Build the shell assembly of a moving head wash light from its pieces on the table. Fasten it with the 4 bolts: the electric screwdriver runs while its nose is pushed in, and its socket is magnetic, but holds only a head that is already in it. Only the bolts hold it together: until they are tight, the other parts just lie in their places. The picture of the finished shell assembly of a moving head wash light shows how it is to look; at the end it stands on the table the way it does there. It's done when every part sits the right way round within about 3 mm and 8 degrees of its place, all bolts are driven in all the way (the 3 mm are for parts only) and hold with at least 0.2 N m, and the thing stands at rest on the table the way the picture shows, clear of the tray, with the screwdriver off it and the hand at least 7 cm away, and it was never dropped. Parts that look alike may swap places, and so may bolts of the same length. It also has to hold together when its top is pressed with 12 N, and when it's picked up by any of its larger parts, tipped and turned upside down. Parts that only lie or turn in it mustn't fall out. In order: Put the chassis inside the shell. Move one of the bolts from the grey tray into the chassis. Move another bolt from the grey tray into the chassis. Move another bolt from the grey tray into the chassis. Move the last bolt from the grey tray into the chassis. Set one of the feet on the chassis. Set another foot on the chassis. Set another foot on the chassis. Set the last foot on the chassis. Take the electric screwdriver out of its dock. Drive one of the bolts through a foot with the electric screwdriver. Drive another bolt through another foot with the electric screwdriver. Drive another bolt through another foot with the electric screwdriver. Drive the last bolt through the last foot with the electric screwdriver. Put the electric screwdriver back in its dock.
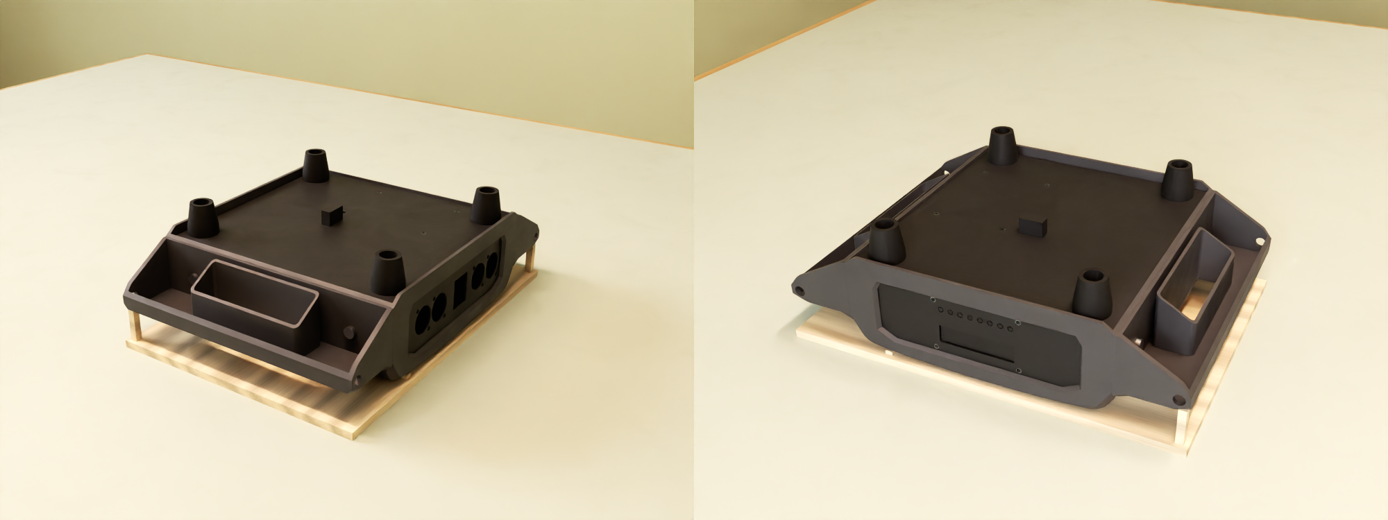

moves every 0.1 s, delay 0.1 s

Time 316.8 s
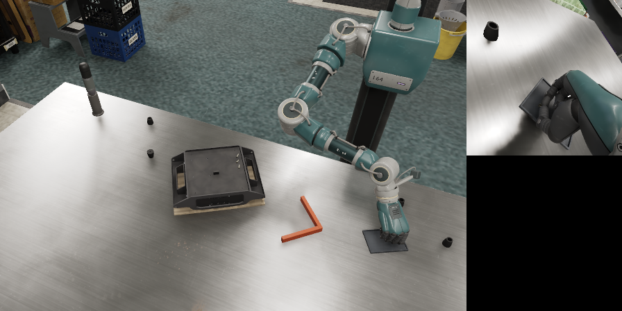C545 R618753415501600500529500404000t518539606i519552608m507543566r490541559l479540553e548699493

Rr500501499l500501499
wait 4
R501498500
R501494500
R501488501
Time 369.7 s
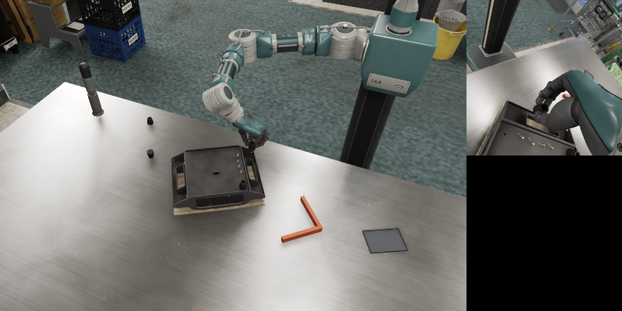C545 R511718484500600501600500503012t515533625i524558625m506563625r490542557l479541552e508673555

R461497512500506501500
R470503509500505501500
R479509506500503501500
R489512503e500500495
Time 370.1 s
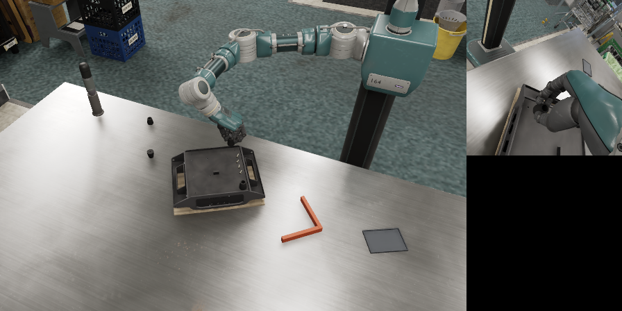C545 R496719488500600500600500495012t515533625i524558625m506563625r490542557l479541552e508673556

R497511501
R501506500
R502502500
hold
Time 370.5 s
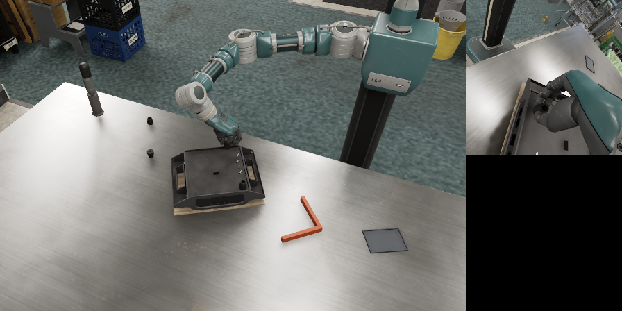C545 R493723488500600500600500495012t515533625i524558625m506563625r490542557l479541552e508673556

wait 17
Ri499497499
hold
hold
hold
hold
hold
hold
hold
hold
hold
hold
hold
hold
hold
hold
R501502501
R501505501
R501507501
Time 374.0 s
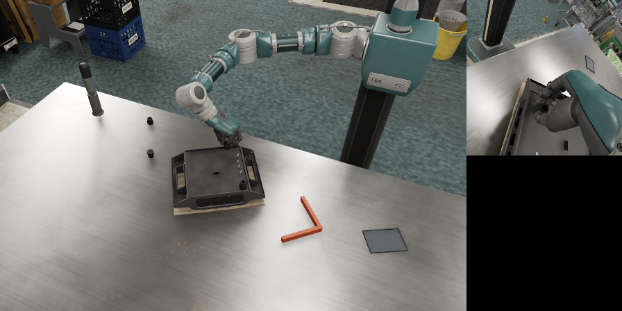C545 R493723488500600500600501495012t515533625i524558625m506563625r490542557l479541552e508673556

R502509501
R502509501
R502507500
R502504500
